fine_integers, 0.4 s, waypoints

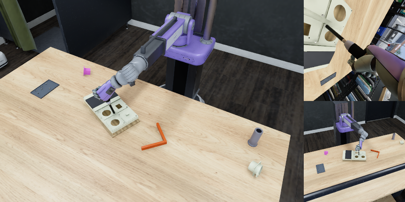R 774 -135 184, -11 -91 -39, 87 10 -47, 0, tips 36 65 102, 19 31 74, 5 29 74, -8 26 70, -18 29 64. Base. Camera 1429 524 1021, -63 -33 -71, -47 88 1
77357,-13455,18427,12380,19175,-13527,0,3608,6532,10174,1911,3142,7362,517,2861,7440,-760,2585,6973,-1817,2874,6443,0,0,0

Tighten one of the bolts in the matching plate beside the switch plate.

77087,-13373,18227,12380,19195,-13514,0,3419,6928,10042,1928,3233,5762,545,2875,7363,-822,2667,6848,-1523,2987,6208,-4,34,0
